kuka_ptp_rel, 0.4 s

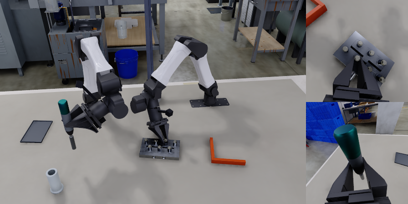R joints 23 11 100 61 158 -99, 442 -327 235, 41 -83 -38, -90 -44 0, 30. L joints 62 24 109 39 127 -103, 360 31 37, 57 20 -80, 31 -95 -1, 15. Camera 1211 -80 847, -81 6 -58, 8 100 -1

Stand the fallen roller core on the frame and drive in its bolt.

R: GRIP(20.4)
L: PTP_REL {A1 0.01, A2 0.02, A3 0.03, A4 -0.09, A5 0.07, A6 0.00}
L: GRIP(28.2)
